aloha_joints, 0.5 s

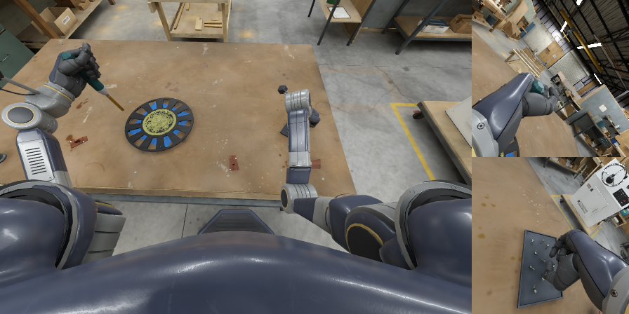R joints -7 27 6 86 -35 -92 54, 535 -285 779, 0 -1 -100, 48 -87 1, 2, tips 17 35 106, 18 59 108, 6 43 74, -10 40 66, -21 39 59. L joints 84 46 -55 89 113 -44 25, 547 383 1080, 52 -85 5, -85 -52 -10, 0, tips 35 -65 102, 20 -40 66, 5 -39 66, -10 -33 63, -22 -32 60. Torso joints 510. Base. Head 0 64. Camera 96 2 1350, 44 0 -90, 0 -100 0
[1.464, 0.797, -0.965, 1.553, 1.977, -0.772, 0.433, 0.00, 0.035, -0.065, 0.102, 0.020, -0.040, 0.066, 0.005, -0.039, 0.066, -0.010, -0.033, 0.063, -0.022, -0.032, 0.060, -0.122, 0.463, 0.106, 1.502, -0.614, -1.608, 0.946, 0.02, 0.017, 0.035, 0.106, 0.018, 0.059, 0.108, 0.006, 0.043, 0.074, -0.010, 0.040, 0.066, -0.021, 0.039, 0.059, 0.510, 0.000, 0.000, 0.000, 0.001, 1.111]

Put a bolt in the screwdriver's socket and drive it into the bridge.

[1.465, 0.802, -0.967, 1.555, 1.973, -0.772, 0.437, 0.00, 0.034, -0.069, 0.099, 0.021, -0.047, 0.056, 0.005, -0.046, 0.056, -0.010, -0.042, 0.055, -0.022, -0.042, 0.045, -0.129, 0.462, 0.107, 1.438, -0.608, -1.560, 0.990, 0.01, 0.017, 0.035, 0.107, 0.018, 0.059, 0.108, 0.006, 0.043, 0.075, -0.010, 0.041, 0.066, -0.021, 0.039, 0.059, 0.510, 0.000, 0.000, 0.000, -0.001, 1.110]
